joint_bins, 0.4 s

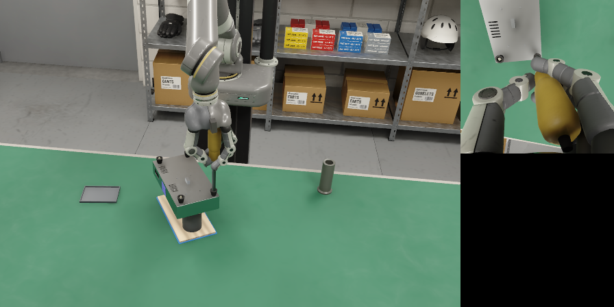R joints 9 32 17 80 -30 87 -131, 655 50 273, -6 7 -100, -40 91 9, 19, tips 0 -13 175, 30 -1 172, 0 30 179, -30 1 173. Torso joints 713. Base. Camera 1739 199 1031, -82 -8 -56, -11 99 3

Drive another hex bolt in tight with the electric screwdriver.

128 125 128 124 126 136 125 7 128 128 128 128 128 128 128 129 129 128 128 128 128 128 128 128
